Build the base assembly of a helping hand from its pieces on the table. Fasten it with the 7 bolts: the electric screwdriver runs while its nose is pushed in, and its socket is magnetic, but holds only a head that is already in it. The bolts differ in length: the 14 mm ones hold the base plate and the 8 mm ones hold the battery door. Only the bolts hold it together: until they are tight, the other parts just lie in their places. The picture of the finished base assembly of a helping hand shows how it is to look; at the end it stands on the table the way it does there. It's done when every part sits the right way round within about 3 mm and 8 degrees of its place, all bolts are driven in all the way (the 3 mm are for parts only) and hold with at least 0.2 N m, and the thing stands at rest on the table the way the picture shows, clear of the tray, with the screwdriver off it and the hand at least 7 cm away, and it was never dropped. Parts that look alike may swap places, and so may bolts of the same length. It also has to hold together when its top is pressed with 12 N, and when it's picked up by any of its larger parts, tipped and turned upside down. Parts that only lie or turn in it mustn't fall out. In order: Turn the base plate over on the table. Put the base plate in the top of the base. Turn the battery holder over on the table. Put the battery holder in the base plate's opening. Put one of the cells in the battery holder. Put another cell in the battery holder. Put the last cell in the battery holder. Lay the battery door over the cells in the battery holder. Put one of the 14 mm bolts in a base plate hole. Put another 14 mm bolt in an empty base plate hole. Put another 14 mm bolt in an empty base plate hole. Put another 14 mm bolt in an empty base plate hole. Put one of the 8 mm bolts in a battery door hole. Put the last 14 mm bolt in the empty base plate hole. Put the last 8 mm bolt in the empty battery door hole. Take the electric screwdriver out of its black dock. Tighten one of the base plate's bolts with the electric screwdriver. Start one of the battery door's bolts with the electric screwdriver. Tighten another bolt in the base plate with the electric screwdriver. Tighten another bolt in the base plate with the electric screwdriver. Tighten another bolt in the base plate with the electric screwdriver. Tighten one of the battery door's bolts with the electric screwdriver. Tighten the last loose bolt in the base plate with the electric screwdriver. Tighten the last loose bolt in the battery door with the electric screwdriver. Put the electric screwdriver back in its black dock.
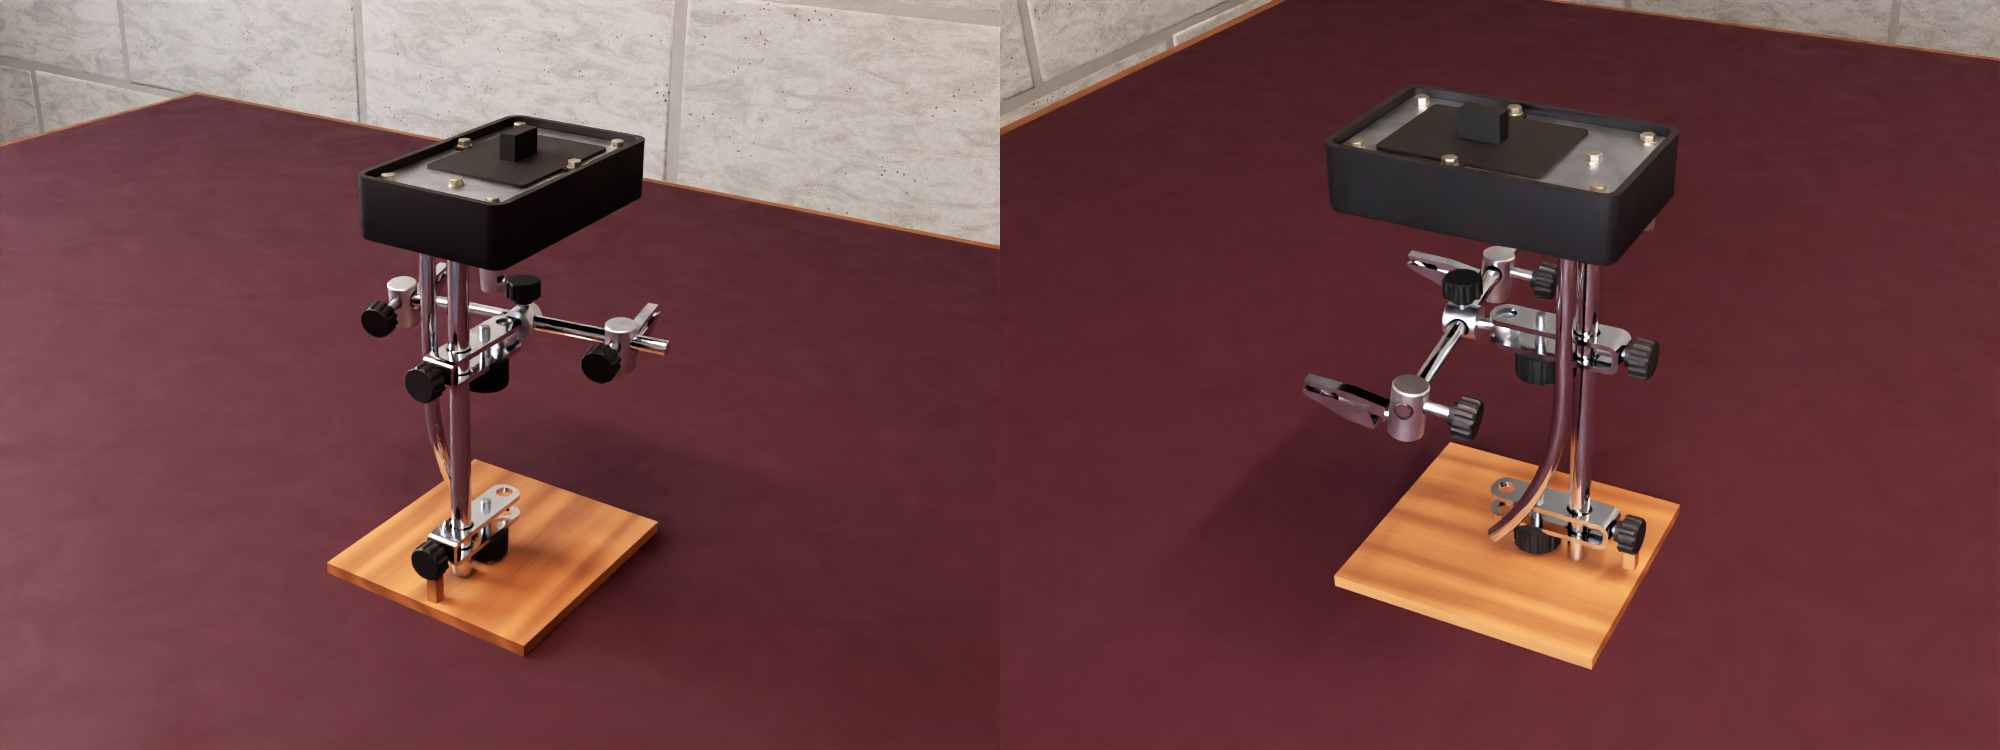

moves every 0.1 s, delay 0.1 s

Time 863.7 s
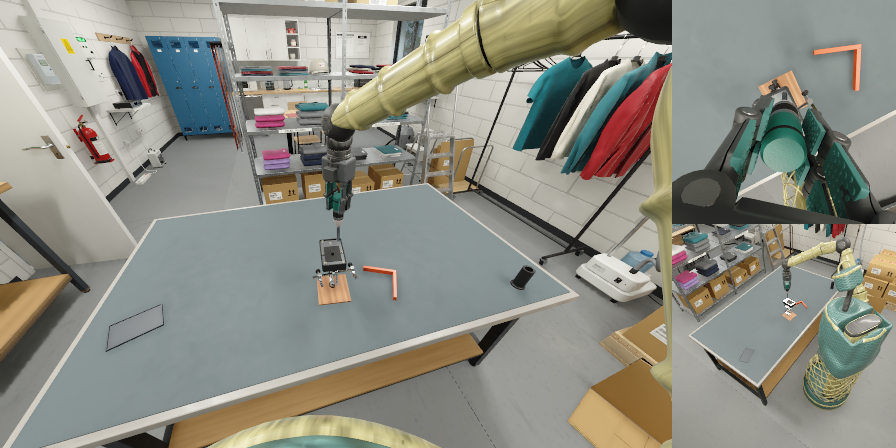C537 R503590397500600501582501443032e570484309 E511536

hold
hold
hold
R500505500
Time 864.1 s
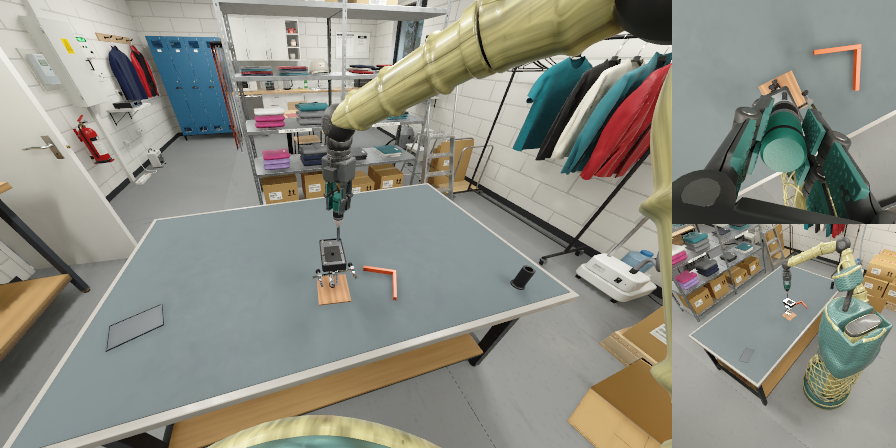C537 R503590397500600501582501443032e570484309 E511536

hold
hold
hold
hold
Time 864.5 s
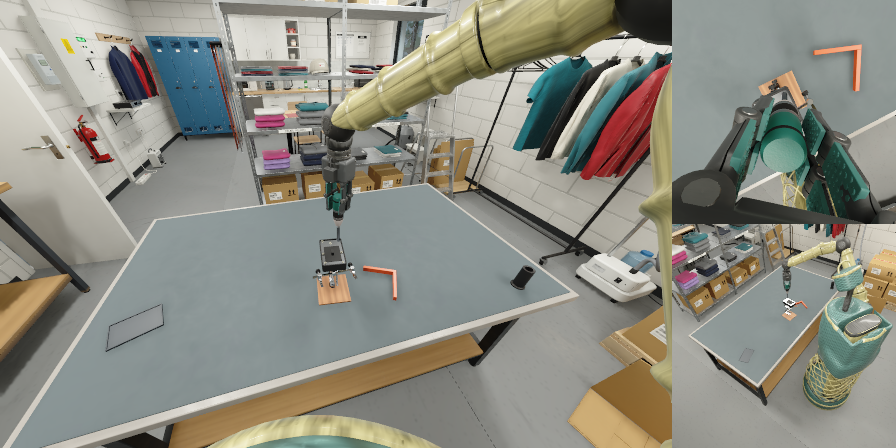C537 R503590397500600501583501444032e570484309 E511536

hold
hold
hold
Re494498499
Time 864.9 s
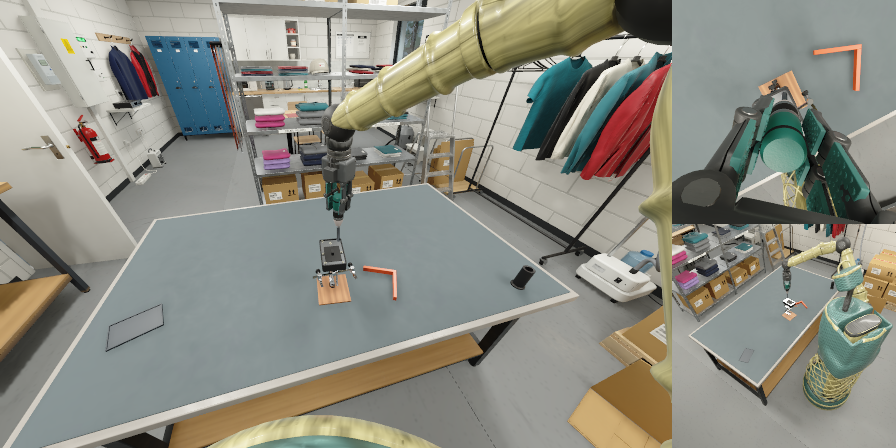C537 R503590397500600501582501443032e570484309 E511536

hold
hold
hold
hold
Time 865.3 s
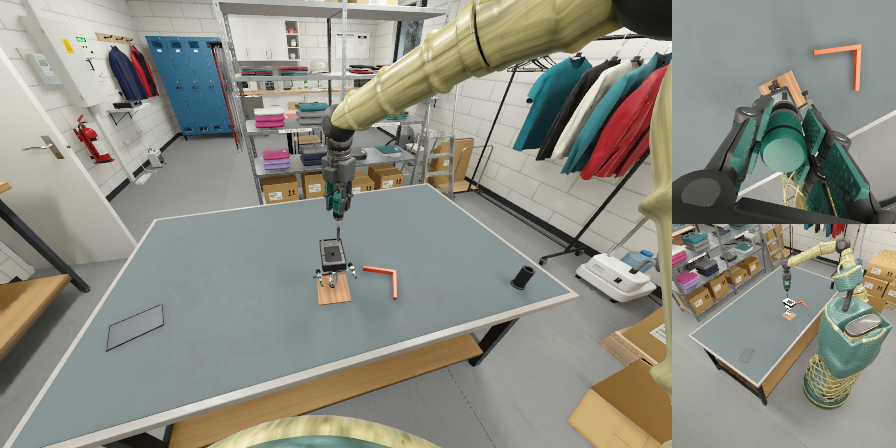C537 R503590397500600501582501443032e569483309 E511536

hold
hold
hold
hold
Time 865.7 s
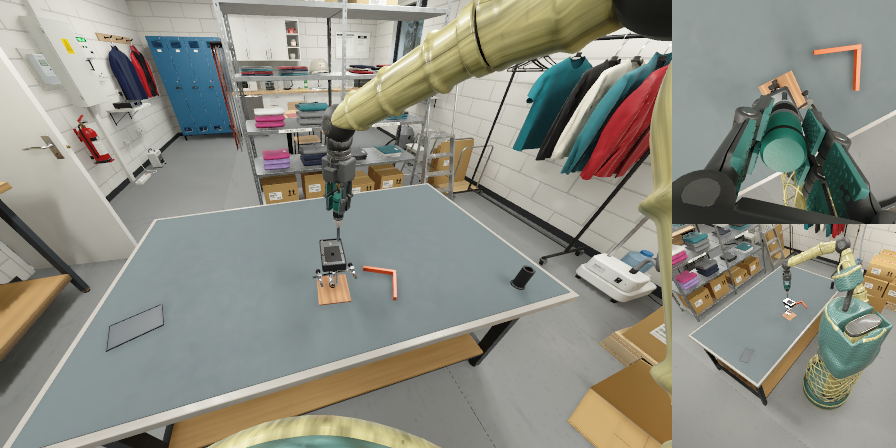C537 R503590397500600501582501443032e569483309 E511536

hold
hold
hold
hold
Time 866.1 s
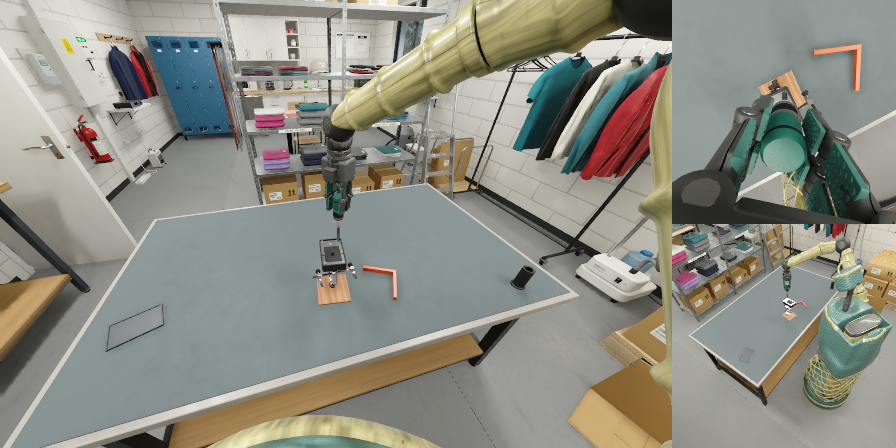C537 R503590397500600501582501443032e569483309 E511536

hold
hold
hold
hold
